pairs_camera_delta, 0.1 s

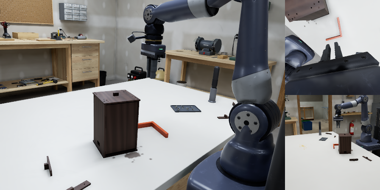R 35 -79 920, -5 96 28, -46 -27 84, 16. Base. Camera 436, 6 -96 -29

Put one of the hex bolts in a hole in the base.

position x=+2 y=+0 z=+3 grip=+40 | base forward=+0 left=+0 turn_left=+0.0
